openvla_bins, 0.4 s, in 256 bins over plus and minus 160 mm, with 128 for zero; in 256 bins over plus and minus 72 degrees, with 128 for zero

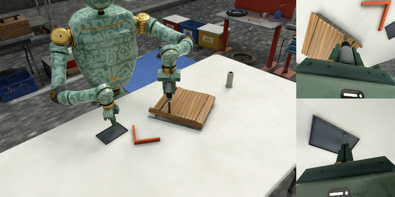R -182 135 1321, 16 78 60, 8 -62 78, 2. L 108 -36 1260, 6 82 57, -99 -2 13, 36. Base. Camera 893, -6 -82 -57

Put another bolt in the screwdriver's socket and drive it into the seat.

155 111 115 154 180 141 0 128 128 129 128 128 128 61 128 128 128
